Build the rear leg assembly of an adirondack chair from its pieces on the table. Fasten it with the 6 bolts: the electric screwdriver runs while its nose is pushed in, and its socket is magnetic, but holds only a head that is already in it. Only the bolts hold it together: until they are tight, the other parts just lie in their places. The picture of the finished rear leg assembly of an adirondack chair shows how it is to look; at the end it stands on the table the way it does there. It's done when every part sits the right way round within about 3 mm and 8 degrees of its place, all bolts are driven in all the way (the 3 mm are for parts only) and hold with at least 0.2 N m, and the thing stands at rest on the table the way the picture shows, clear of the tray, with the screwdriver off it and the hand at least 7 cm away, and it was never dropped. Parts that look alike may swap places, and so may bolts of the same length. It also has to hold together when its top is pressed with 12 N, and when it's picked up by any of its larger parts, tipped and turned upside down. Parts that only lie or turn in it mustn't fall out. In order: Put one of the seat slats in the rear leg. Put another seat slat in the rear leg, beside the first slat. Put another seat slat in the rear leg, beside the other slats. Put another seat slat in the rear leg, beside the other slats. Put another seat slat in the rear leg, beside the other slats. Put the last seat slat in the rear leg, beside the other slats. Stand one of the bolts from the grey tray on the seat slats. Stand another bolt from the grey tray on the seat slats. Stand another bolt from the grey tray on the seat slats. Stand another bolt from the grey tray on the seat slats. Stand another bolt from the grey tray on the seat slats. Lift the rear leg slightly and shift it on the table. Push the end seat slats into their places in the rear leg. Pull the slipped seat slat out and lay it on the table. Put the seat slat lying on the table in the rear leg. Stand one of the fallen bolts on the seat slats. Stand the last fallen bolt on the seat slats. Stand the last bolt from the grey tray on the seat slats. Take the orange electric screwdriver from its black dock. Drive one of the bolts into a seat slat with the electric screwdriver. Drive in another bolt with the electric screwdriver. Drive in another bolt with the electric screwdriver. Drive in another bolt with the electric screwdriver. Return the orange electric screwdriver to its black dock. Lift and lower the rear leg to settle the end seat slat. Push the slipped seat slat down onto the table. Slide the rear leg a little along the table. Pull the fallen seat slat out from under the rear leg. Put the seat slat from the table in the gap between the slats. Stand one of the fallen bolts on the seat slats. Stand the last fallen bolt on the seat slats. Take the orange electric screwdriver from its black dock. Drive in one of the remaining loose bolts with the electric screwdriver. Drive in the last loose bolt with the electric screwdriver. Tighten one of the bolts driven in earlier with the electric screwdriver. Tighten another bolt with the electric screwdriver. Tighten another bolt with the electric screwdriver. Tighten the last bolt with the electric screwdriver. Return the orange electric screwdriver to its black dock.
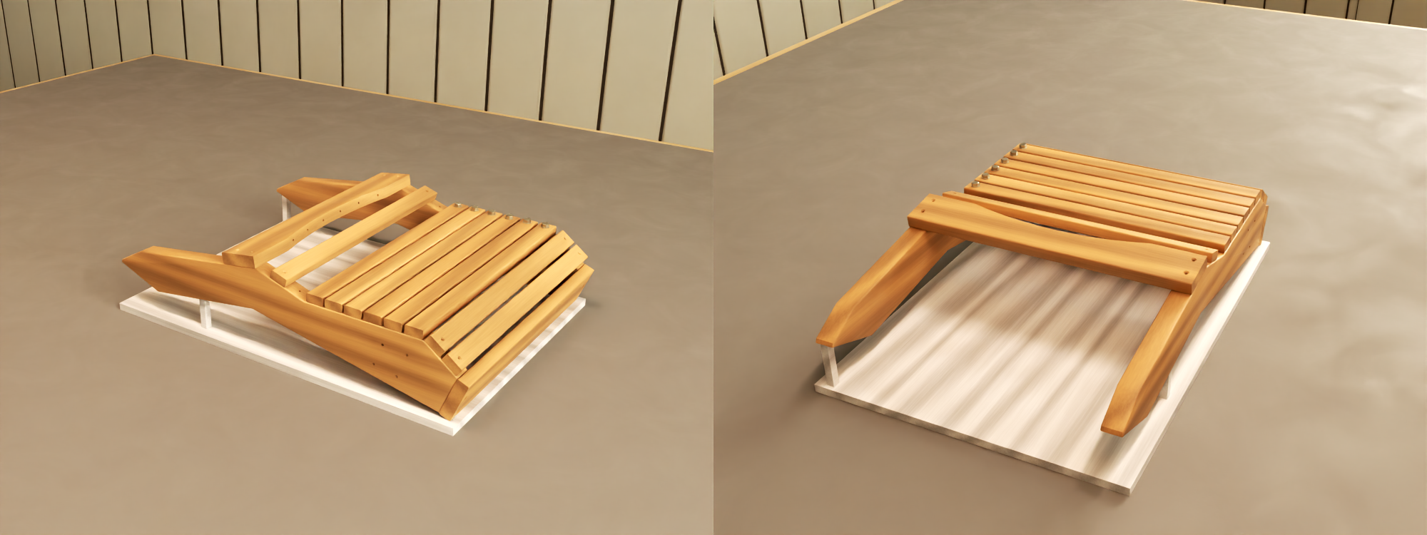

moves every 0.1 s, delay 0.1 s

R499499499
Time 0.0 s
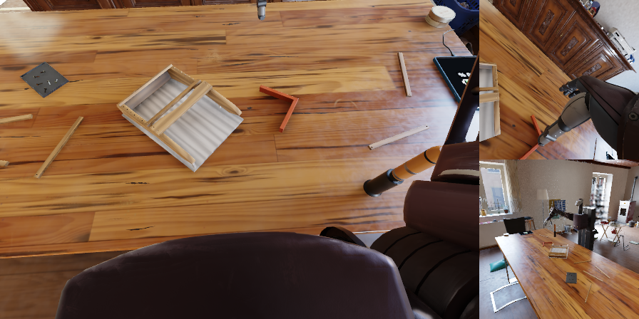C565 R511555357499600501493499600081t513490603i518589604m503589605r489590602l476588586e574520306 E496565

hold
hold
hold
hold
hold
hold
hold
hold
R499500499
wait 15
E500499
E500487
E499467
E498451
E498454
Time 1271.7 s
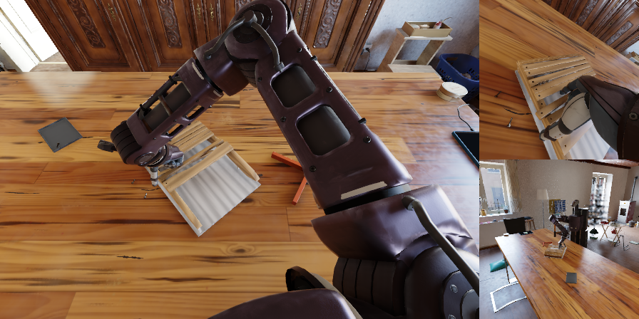C554 R451616326481597486527519594053t513495604i513584605m505536563r492534555l482533550e510534322 E476553

hold
hold
hold
hold
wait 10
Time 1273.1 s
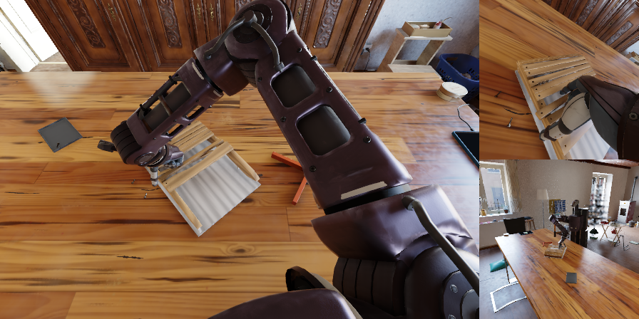C554 R451616326481597486527519594053t513495604i513584605m505536563r492534555l482533550e510534322 E476553

hold
hold
hold
hold
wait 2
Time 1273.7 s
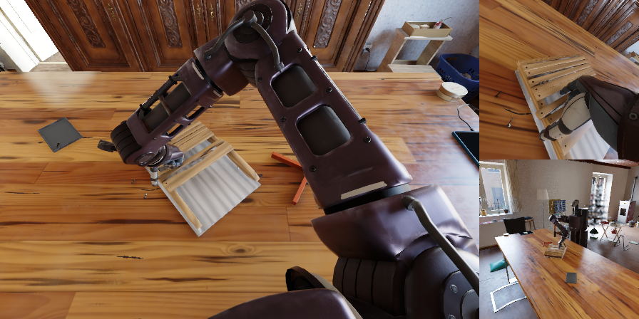C554 R451616326481597486527519594053t513495604i513584605m505536563r492534555l482533550e510534322 E476553

hold
hold
hold
hold
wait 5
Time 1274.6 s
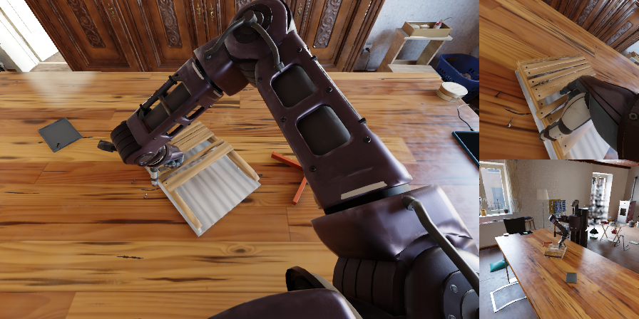C554 R451616326481597486527519594053t513495604i513584605m505536563r492534555l482533550e510534322 E476553

hold
hold
hold
hold
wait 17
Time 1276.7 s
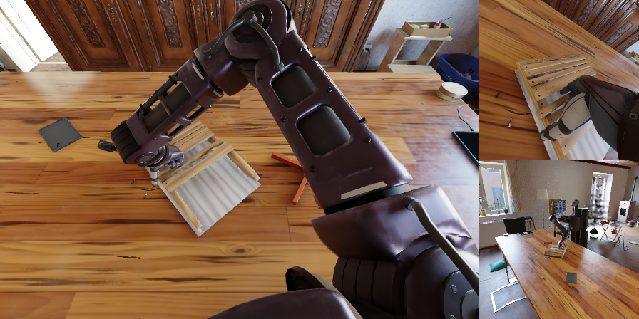C554 R451616326481597486527519594053t513495604i513584605m505536563r492534555l482533550e510534322 E476553

hold
hold
hold
hold
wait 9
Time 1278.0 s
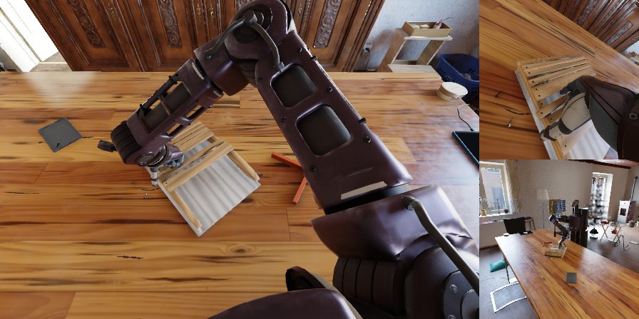C554 R451616326481597486527519594053t513495604i513584605m505536563r492534555l482533550e510534322 E476553

hold
hold
hold
hold
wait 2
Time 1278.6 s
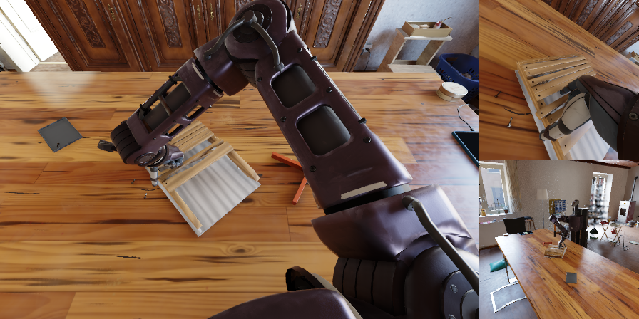C554 R451616326481597486527519594053t513495604i513584605m505536563r492534555l482533550e510534322 E476553

hold
hold
hold
hold
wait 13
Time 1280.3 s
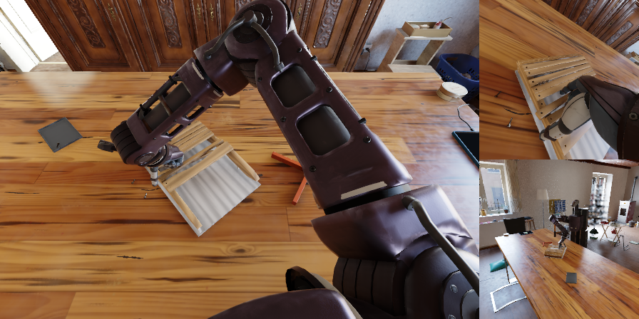C554 R451616326481597486527519594053t513495604i513584605m505536563r492534555l482533550e510534322 E476553

hold
hold
hold
hold
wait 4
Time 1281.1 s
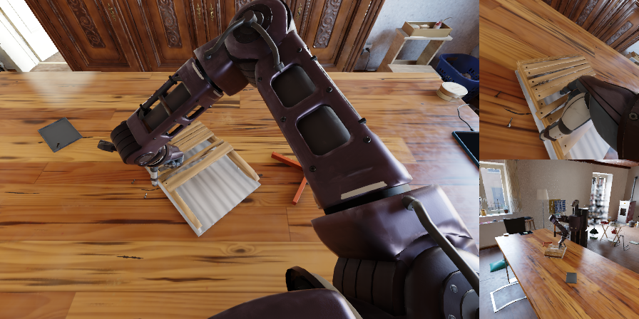C554 R451616326481597486527519594053t513495604i513584605m505536563r492534555l482533550e510534322 E476553

hold
hold
hold
hold
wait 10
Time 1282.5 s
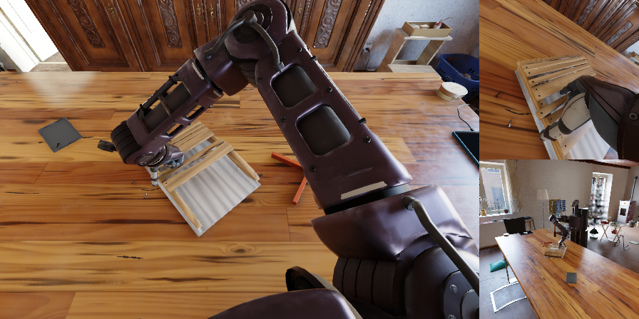C554 R451616326481597486527519594053t513495604i513584605m505536563r492534555l482533550e510534322 E476553

hold
hold
hold
hold
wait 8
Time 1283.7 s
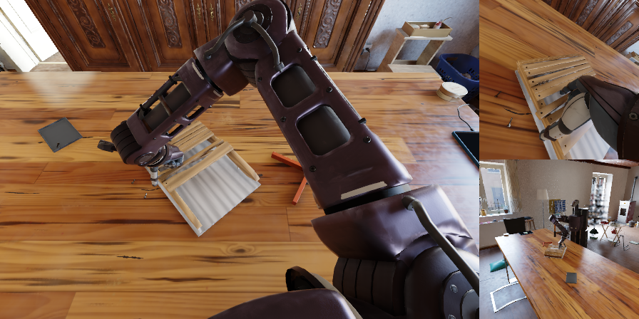C554 R451616326481597486527519594053t513495604i513584605m505536563r492534555l482533550e510534322 E476553

R500499498
R501497498
R501493497
R501489498
R501485498
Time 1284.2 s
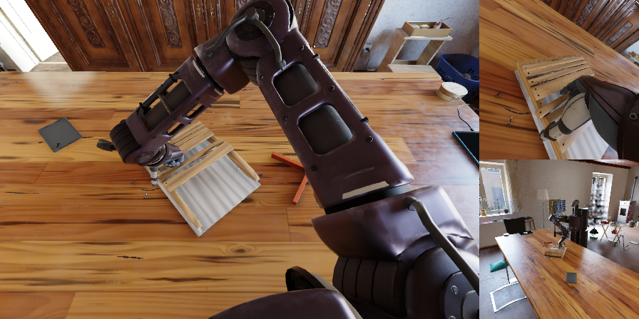C554 R452615325481597486527519594053t513495604i513584605m505536563r492534555l482533550e511534322 E476553

R500482499t500511500i500491500
R499480499t500514500i500488500
R498481500500498500500t500513500i500489500e503486497
R497484500500494500500t500512500i500490500
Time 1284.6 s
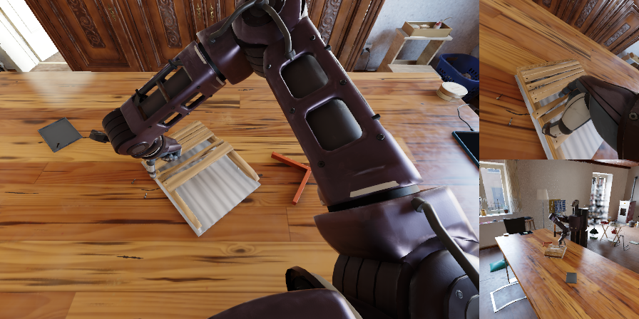C554 R452608325481597486527519594037t513505604i513574606m505536563r492534555l482533550e512530321 E476553

R496488500500490499500t500512500i500489500
R495493499499485498500t500511500i500489500
R495497498498482498500t500504500
R495500497498480498500t501513497i502484496m500500498r500500499l500500499
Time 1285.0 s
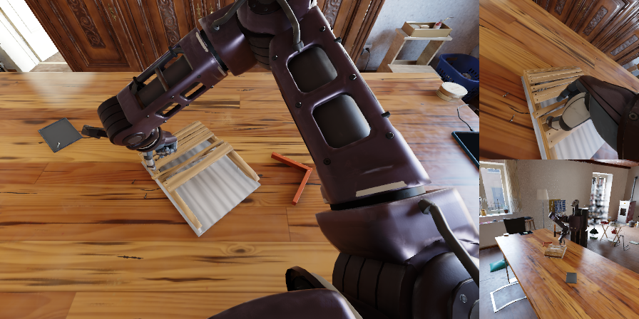C554 R451604326485597482512520597019t513518604i513562606m505536563r492534555l482533550e514527321 E476553

R496500496499480497500t503529489i505470488m500500497r500500498l500500498
R495500496499480497500t505541478i507461476r500500497
R494500496499480497500t504530484i506473484m500500497l501500498e505507504
R494500497499481498500t499487505i498515506m500500502r500500502l500500502
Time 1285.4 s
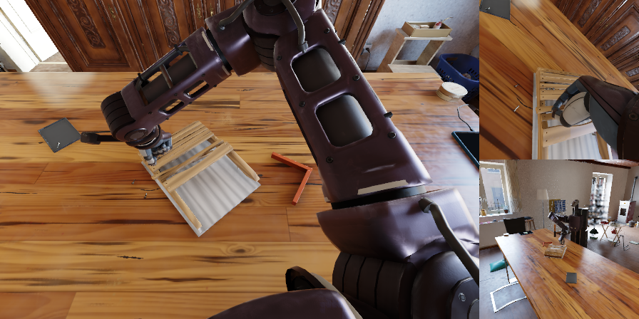C554 R449604324494597477487522597000t514535600i515541599m505536560r492534553l482533548e516528322 E476553

R495500497499481498500m500500502r500500502l500500501
R495500497499480498500t500487504
R494500496499480497500m500500502r500500501l500500501
R494500496500481497500m500500501
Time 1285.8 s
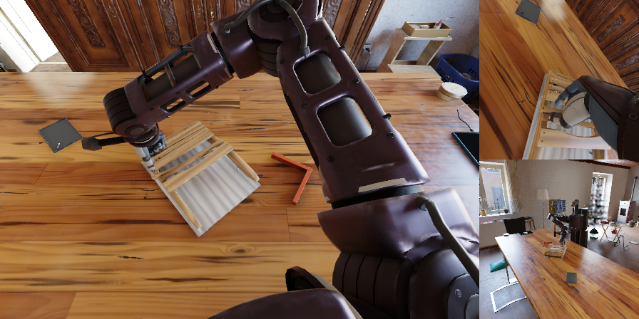C554 R448605324503597476462524590010t513523604i513555605m505536561r492534555l482533549e517530323 E476553

R494499495500481497500
R494499495501480497500
R495501495500482498500
R496505497500486498500
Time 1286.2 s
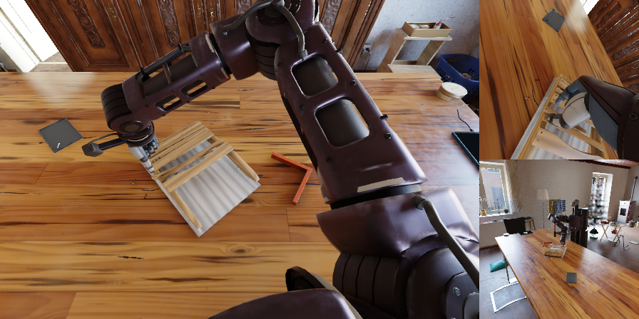C554 R446605323514597478441526577012t513522605i513556605m505536562r492534555l482533550e516532323 E476553

R498509498500491499500
R499513498500495499500
R499513498
R499509499
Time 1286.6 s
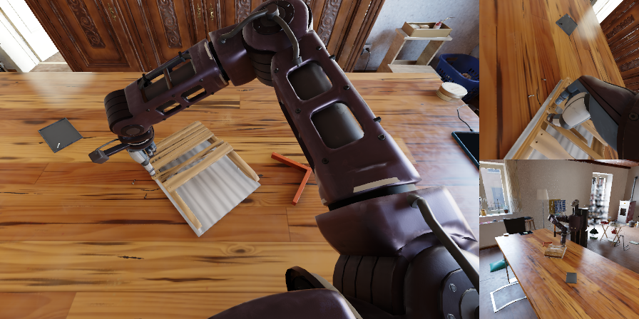C554 R446609322518596480433527569012t513522605i513556605m505536562r492534555l482533550e515534324 E476553

R500505500
hold
R500500499
hold
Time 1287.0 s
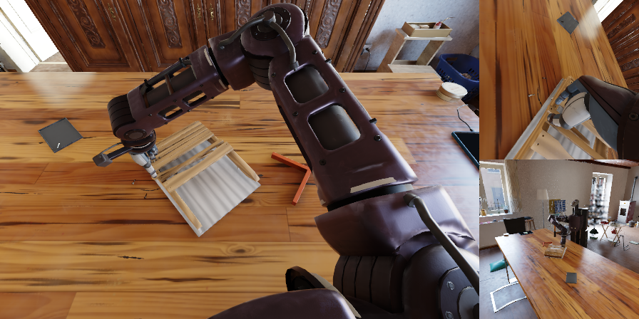C554 R446611322518596479433527570012t513522605i513556605m505536562r492534555l482533550e515536324 E476553

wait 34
R499501499
R499502499
R499505499
R499507498
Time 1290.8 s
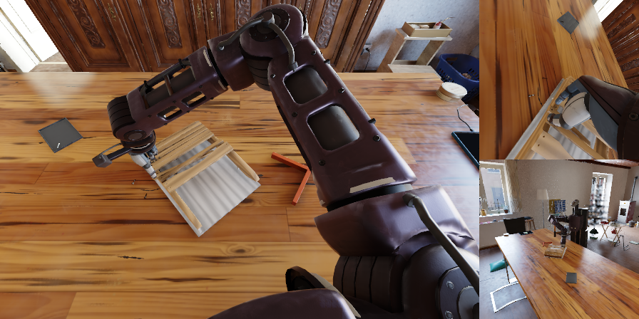C554 R446611322518596480433527570012t513522605i513556605m505536562r492534555l482533550e515537324 E476553

R499508498501500499500
R499505498
R499502499
hold
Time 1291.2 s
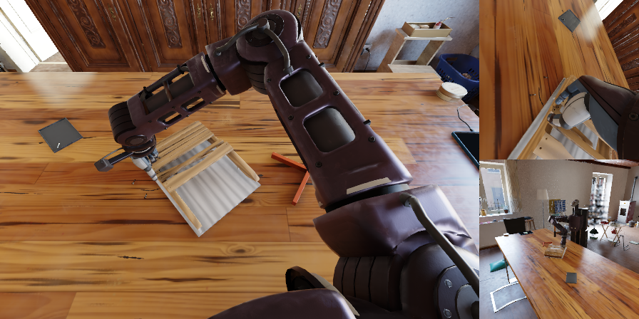C554 R445614322518596480434527570012t513522605i513556605m505536562r492534555l482533550e514538324 E476553

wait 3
R500500498
R500501499
R500503499
R500503499
R500503499
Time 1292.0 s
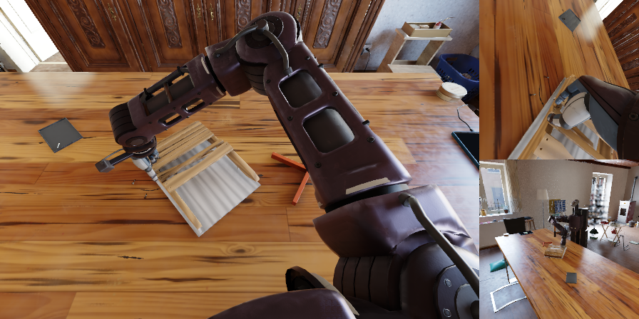C554 R445615322518596480434527570012t513522605i513556605m505536562r492534555l482533550e513539324 E476553

R500503499
R500503499
R499502498
R499501498
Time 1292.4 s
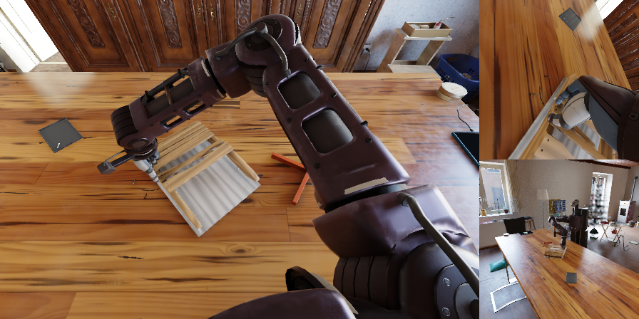C554 R445616322518596480434527570012t513522605i513556605m505536562r492534555l482533550e513539324 E476553

hold
R500500499
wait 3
Rt500503499i500497499
Rt500508498i500493498m500500499r500500499l500500499
Rt501513497i502488497m500500497r500500497l500500498
Rt501514496i502487496
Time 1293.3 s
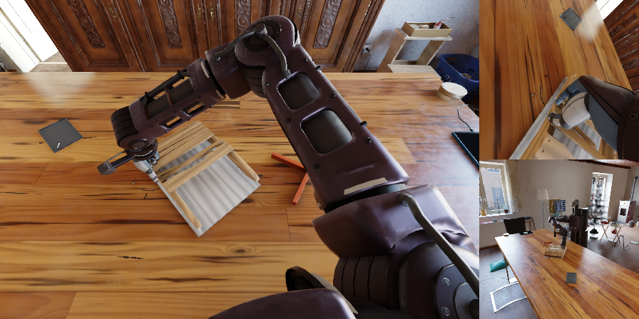C554 R445616322518596480434527570008t513524604i513554605m505536562r492534555l482533550e513540324 E476553

Rm500500497l501500498
Rt500505499i500496499m500500497r500500498l501500498
Rt500500501i500501501r500500498
Rt500501501i500500501m500500497r500500498l500500498
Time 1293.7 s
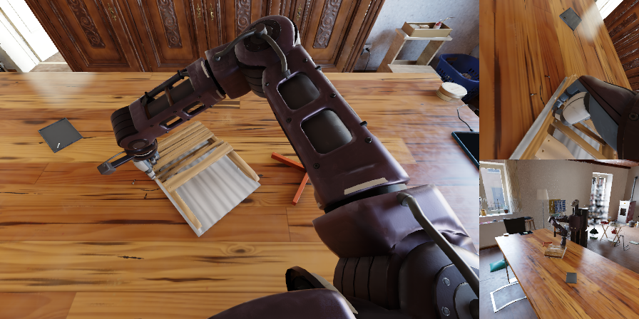C554 R445616322518596480434527570000t514536601i515543602m505536558r492534552l483533547e513540324 E476553

Rt500503499i500497499r500500498l500500498
Rt500505498i500495498m500500498
Rt501507498i501493498m500500498r500501498
Ri501494498l500501499
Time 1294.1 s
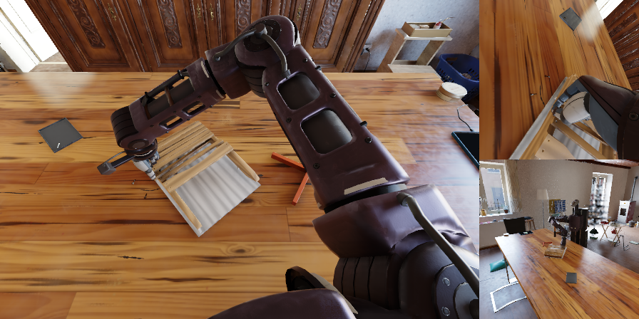C554 R445616322518596480434527570000t513536602i514543602m505537556r492534550l483533545e513540324 E476553

Rt501506498m500501498
Rt501507497i501493497r500501499l500501499
hold
hold
Rr499501499
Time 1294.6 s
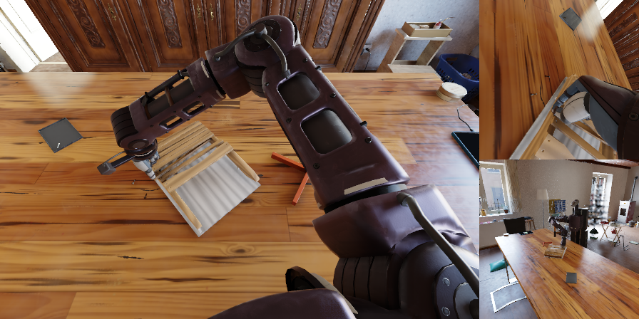C554 R445616322518596480434527570000t513537602i514542603m505538553r492535548l483534544e513540324 E476553

Rl499501499
hold
hold
hold
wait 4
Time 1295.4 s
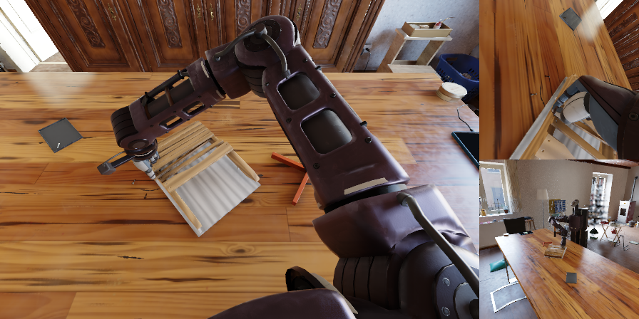C554 R445616322518596480434527570000t513537602i514542603m505538553r491536547l481535543e513540324 E476553

hold
hold
hold
hold
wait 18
